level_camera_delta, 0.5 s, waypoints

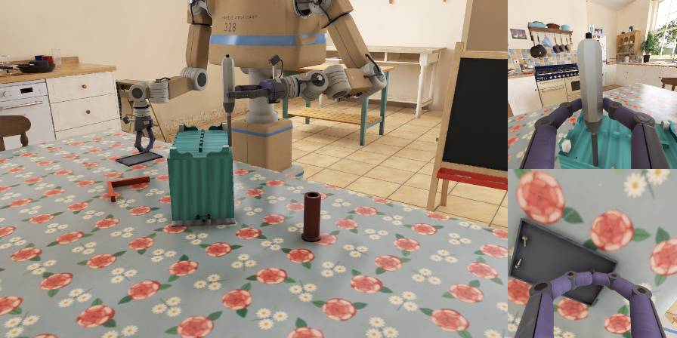R -426 478 1569, 0 100 0, 35 0 94, 0, tips 0 -7 130, 0 6 131. L -62 172 1064, -93 2 -36, -36 0 93, 23, tips 0 20 145, 0 -20 146. Base. Camera 494, 0 33 94, 100 1 0

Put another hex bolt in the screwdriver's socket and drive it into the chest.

R519409459479437513501t500504498i500491494 L484451509512494505485t500473487i500538479
